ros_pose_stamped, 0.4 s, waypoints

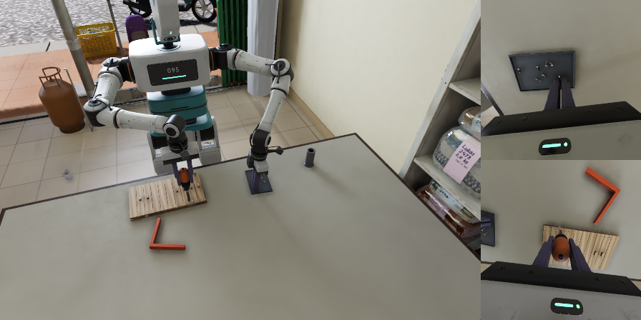R 520 -37 909, 0 0 -100, 3 -100 0, 38. L 501 257 776, 0 -8 -100, 100 0 0, 5. Base. Camera 1398 -36 1761, -73 18 -66, 26 97 -2
right_pose: {position: {x: 0.5197, y: -0.0367, z: 0.9087}, orientation: {x: 1.000, y: 0.017, z: -0.001, w: 0.001}}
right_gripper: {position: 0.0375}
left_pose: {position: {x: 0.5006, y: 0.2568, z: 0.7760}, orientation: {x: 0.705, y: 0.708, z: -0.028, w: 0.030}}
left_gripper: {position: 0.0045}
base: {forward: 0.0000, left: 0.0000, turn_left: 0.000}

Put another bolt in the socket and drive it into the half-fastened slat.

right_pose: {position: {x: 0.5197, y: -0.0366, z: 0.9088}, orientation: {x: 1.000, y: 0.018, z: -0.001, w: 0.001}}
right_gripper: {position: 0.0275}
left_pose: {position: {x: 0.5008, y: 0.2562, z: 0.7764}, orientation: {x: 0.705, y: 0.708, z: -0.030, w: 0.031}}
left_gripper: {position: 0.0000}
